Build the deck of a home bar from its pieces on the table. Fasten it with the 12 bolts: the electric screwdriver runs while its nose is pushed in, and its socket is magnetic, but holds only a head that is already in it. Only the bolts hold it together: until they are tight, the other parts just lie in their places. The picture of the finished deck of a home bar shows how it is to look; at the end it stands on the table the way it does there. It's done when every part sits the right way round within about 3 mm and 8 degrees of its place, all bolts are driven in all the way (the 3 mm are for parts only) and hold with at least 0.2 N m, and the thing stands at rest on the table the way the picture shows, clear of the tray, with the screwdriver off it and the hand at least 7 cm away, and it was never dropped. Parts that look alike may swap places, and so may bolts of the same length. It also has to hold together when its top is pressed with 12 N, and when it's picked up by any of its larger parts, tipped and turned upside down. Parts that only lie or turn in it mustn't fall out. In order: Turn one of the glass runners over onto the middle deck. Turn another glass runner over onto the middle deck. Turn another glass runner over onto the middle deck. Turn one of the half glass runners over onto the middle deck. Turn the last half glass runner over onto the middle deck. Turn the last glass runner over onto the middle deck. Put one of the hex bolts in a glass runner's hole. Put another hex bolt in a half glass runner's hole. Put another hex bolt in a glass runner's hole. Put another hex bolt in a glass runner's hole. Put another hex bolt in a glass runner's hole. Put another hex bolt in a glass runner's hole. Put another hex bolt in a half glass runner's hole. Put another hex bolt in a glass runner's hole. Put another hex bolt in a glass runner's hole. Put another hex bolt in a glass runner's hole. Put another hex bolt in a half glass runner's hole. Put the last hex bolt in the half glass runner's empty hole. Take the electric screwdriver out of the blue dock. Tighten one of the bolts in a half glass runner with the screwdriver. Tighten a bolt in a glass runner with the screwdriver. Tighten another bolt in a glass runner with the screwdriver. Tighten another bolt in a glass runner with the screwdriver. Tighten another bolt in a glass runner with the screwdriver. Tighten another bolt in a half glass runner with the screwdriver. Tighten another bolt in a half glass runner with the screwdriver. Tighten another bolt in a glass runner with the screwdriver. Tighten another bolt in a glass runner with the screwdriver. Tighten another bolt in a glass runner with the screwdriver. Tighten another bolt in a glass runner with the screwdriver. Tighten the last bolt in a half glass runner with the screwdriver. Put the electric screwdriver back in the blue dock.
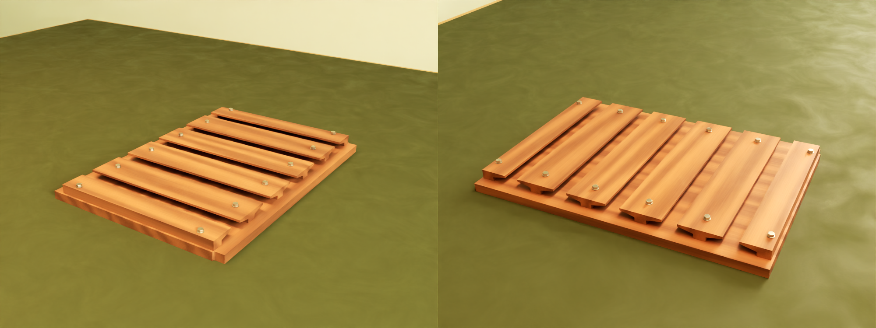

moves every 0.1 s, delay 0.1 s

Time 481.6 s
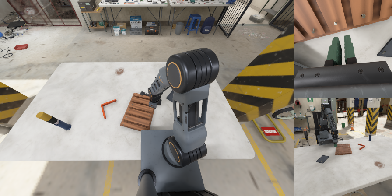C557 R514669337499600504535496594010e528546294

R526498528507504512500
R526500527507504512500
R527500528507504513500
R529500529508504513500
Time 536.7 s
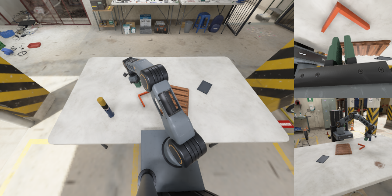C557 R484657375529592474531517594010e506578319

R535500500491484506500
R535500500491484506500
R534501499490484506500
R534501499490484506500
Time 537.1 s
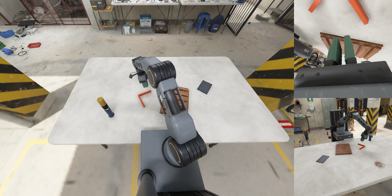C557 R499657375527591468506532595010e514574320

R535501499491484506500
R535501500491484506500
R534503500490484505500
R535503501490484505500
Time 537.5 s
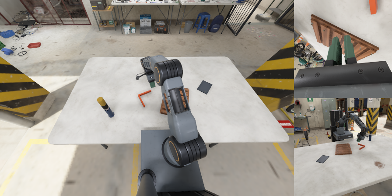C557 R513658375527588461482544588010e521573322

R535502500491484506500
R536501500491484506500
R537501499491484506500
R537502499490484506500
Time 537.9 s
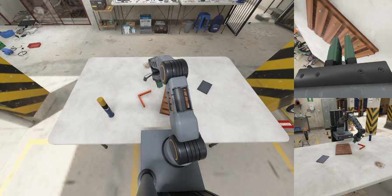C557 R528658375530585456459553574010e527574324

R537501500490483506500
R536502500491484506500
R537502500491484506500
R537503500491484506500
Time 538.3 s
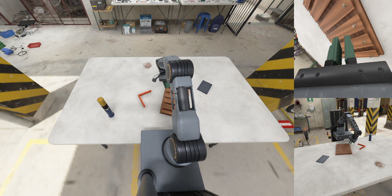C557 R543659374533581451438557554010e533575326

R537504502491484506500
R537505502491484505500
R538506501490483505500
R538506500490483506500
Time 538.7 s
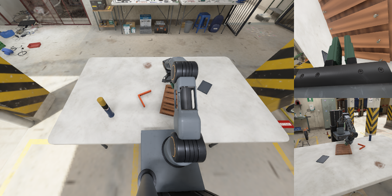C557 R559661375537577448424557530010e540578328

R538505501491484506500
R537505501491484506500
R537504502491484506500
R538504502491484506500
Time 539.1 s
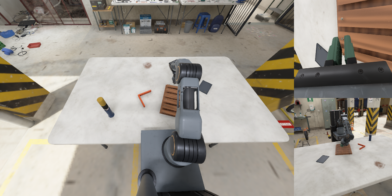C557 R575663376543573447415552503010e546582329

R538504502491484506500
R538504503490483506500
R538504504490483506500
R537505504491484505500
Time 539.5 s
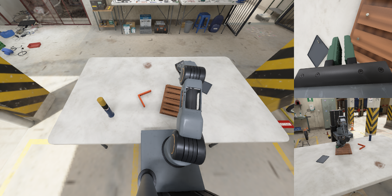C557 R590665377548570447413542476010e553587330

R537506503491484505500
R538507503491484506500
R539507504491483506500
R538508505491483506500
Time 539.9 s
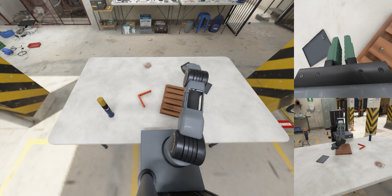C557 R606667378554568450418529451010e559593331

R536508505491484506500
R536509505491484506500
R537510505491484506500
R535511504491484505500
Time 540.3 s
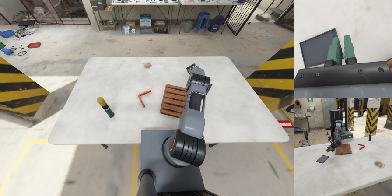C557 R620670380558566453428516433010e566601331

R531512504492485505500
R524513503494488504500
R515513502497493502500
R507511501499497501500
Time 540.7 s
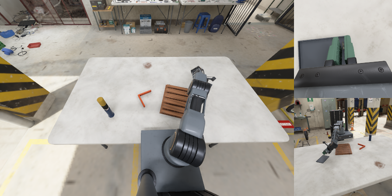C557 R634676382563566458443501418010e571611330

R502506501
hold
hold
hold
hold
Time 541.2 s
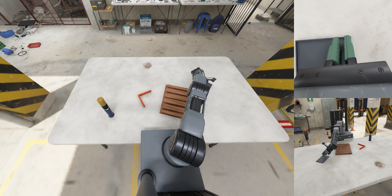C557 R635678382563566458444501417010e572615330

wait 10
R500502500
R501505500499499500500
R501506500
R500505500500500500500
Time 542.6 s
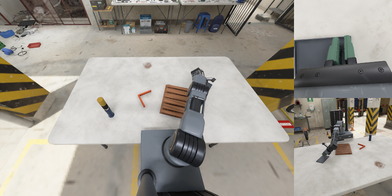C557 R635680382563566458445500416010e572616330

R500502501
R501501501
R501501502
R502501502
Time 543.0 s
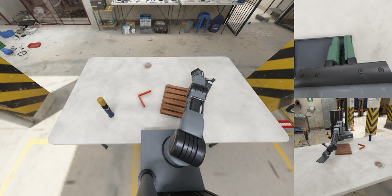C557 R635681382563566458445500417010e572618330

R501501502
R500502500
R499502500
R499501500
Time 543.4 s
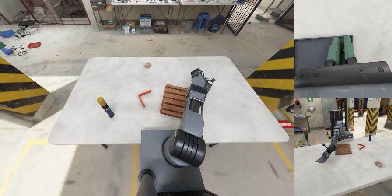C557 R635681383563566458445500417010e572621330

R500501500
hold
hold
R500500500500500500490
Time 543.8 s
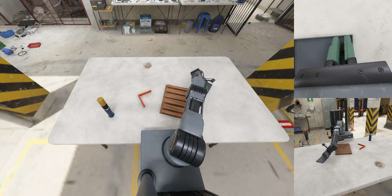C557 R635682383563566458445500417010e572621330

hold
hold
hold
hold
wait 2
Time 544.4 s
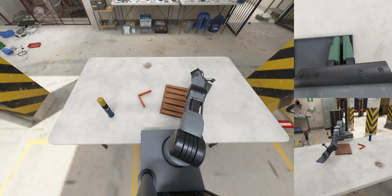C557 R635682383563566458445500417006e572621330

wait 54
R500498500
R500492500
R500483500
R500476500
R500471500
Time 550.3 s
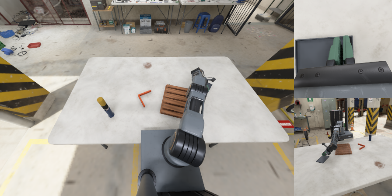C557 R635678383563566458445500417006e572617330

R500468500
R499467500e499470499
R499468500e500469500
R500473500e500472501
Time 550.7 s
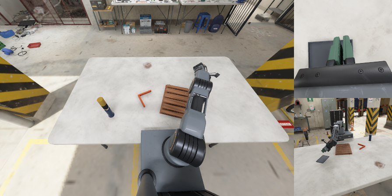C557 R635667383563566459445500417006e572607330

R500482500e501480501
R500489500
R500496500
hold
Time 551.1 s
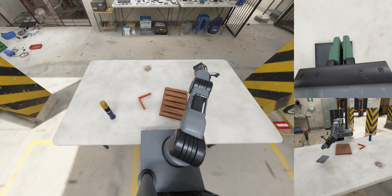C557 R635667383563566458445500417006e572607330

hold
hold
hold
hold
B495500500
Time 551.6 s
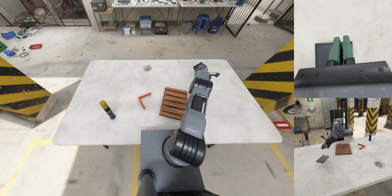C557 R635667383563566458445500417006e572607330

B481500500
B465500500
B455500500
B455500500
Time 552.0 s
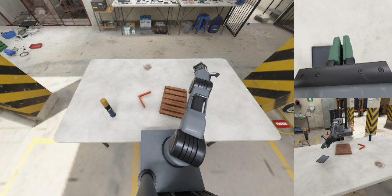C557 R635667382563566458445500417006e572607327

B464500500
B480500500
hold
hold
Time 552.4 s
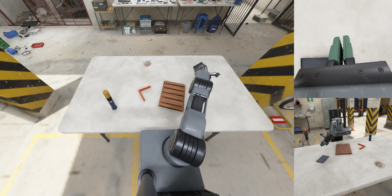C557 R635666383563566459445500417006e572607331

hold
hold
hold
hold
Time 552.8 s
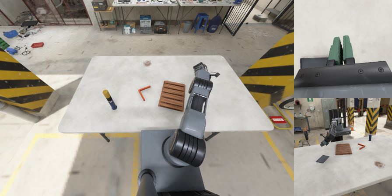C557 R635667383563566458445500417006e572607330

hold
hold
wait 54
R500501500
hold
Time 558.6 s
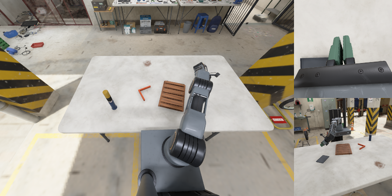C557 R635667383563566458445500417006e572607330

hold
Re501496501
Re501496501
Re501495502
Re501496501
hold
R500499500
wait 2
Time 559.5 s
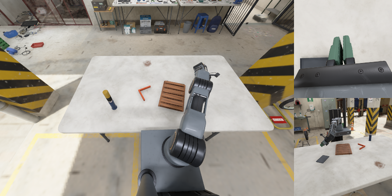C557 R635667383563566458445500417006e572607330

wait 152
R499497499501501500500
R494489496504503500500
R489484491507506501500
R483487487511510501500
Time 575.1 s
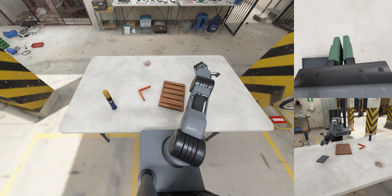C557 R633664382562567459442503418006e571603329

R479495484513513502500
R476499482514514502500
R475500482514513502500
R476502483514513501500
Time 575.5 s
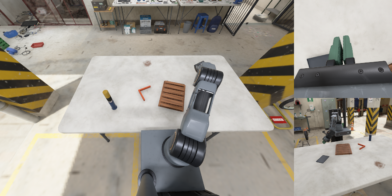C557 R625662375554576463429517432006e569586325

R476503483514513502500
R476504483515514502500
R476504483515514502500
R477505483514513502500
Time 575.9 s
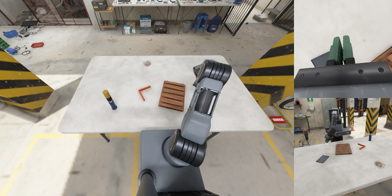C557 R615663368546584471417528451006e566573320

R477506482514513502500
R477506482514513501500
R477506483514513501500
R476507484514513502500
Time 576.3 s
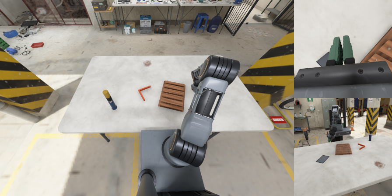C557 R605666360540590481410534474006e563564313

R476507484514513502500
R476508484514513502500
R476509484514514502500
R476509485514513501500
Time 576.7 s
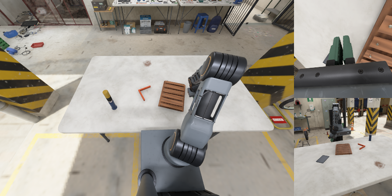C557 R595669353535593493406535498006e560557308

R476510485514513501500
R476510485514513502500
R478509486514513502500
R481509487513511501500
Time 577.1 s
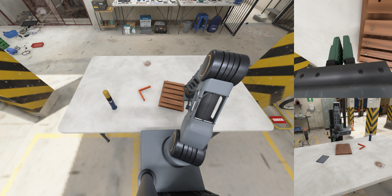C557 R585673347533594506408531523006e556553304

R482509489511510501500
R484509491509509501500
R486508493508509501500
R487508492508508501500
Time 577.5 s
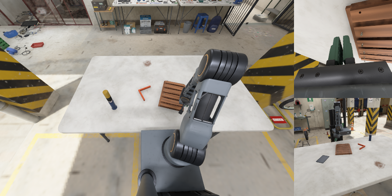C557 R578677343534593516412525540006e553552303

R487509492509508501500
R486511491509508501500
R486513492509508501500
R488515494508507501500
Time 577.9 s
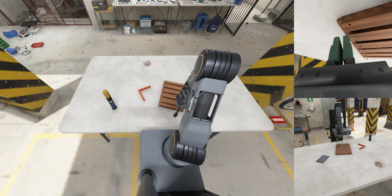C557 R572681339535591524417518552006e551553306

R490517496506505501500
R494515497503503500500
R498511499
R500505500
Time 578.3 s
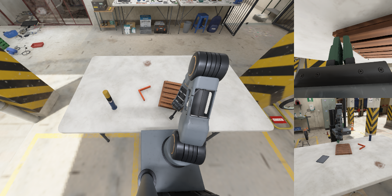C557 R569687338536589528420514558006e550558312

hold
R500500500
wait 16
R500501500
R500502499
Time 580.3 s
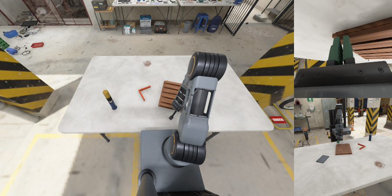C557 R569688338536589528420514558006e550560313

R500503499
R500503499
R500502500
R500502500
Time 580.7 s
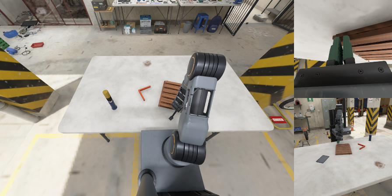C557 R569689338536589528420514558006e550561314

hold
R500501500
R500501500
R500501499501500500514
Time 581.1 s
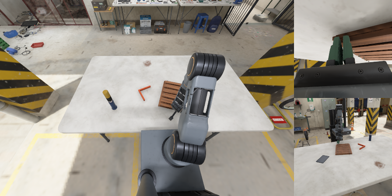C557 R569690338536589528420514558006e550561315

R500501500501500500504
hold
R500500500
hold
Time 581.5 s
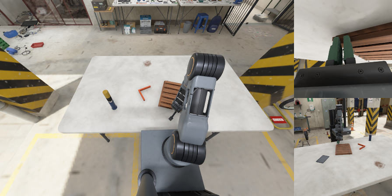C557 R569690338536589529420513558012e550562315

hold
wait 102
R500499500
R500496500
R499491500
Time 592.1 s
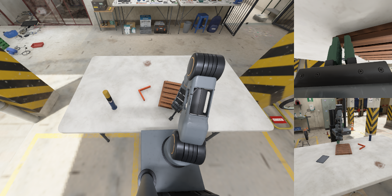C557 R569690337536589529420513558010e550561315

R494482501499502501500
R486474502499503502500
R476472503499505504500
R469474503499507505540
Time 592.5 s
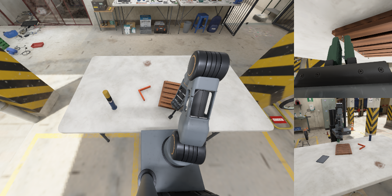C557 R566683338535590527421513560010e547555309

R466478502499507505540
R466481502499507505540
R467483502499507505540
R466482503499508505540
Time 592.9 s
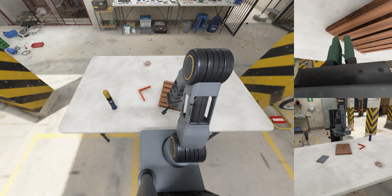C557 R553673338532592522427509567010e539548299

R461479504498509506540
R455477504498510507500
R451477503498510508500
R450478502498510508500
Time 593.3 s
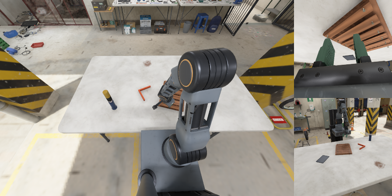C557 R539666339528594518434505575042e533544290

R449479503498511508500
R449480504498511507500
R451481505498511507500
R452481504498511508500
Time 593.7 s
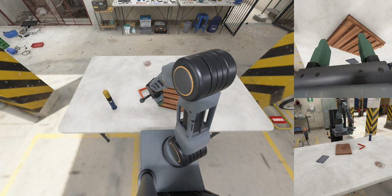C557 R516656341519598512447500585060e529542285

R451482504498511508500
R450483504498511508500
R449483504498511508500
R450483503498511507500
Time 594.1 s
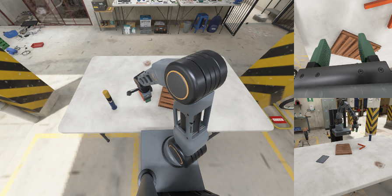C557 R498649342511599508459497591060e524543284

R451484503498511507500
R450485503498511508500
R450485503498511508500
R449485503498512508500
